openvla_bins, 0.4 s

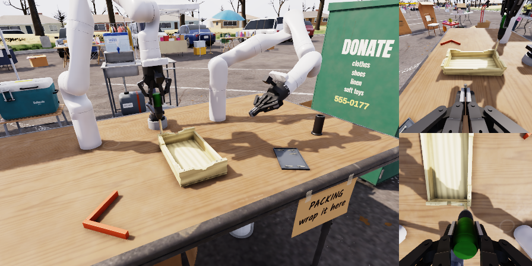R -170 -134 866, 5 89 45, -91 22 -34, 33. L 220 -86 856, -77 63 -10, -42 -38 83, 2. Camera 460, -4 -90 -43

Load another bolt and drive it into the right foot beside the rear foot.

125 128 118 142 130 121 1 128 128 128 128 128 128 0
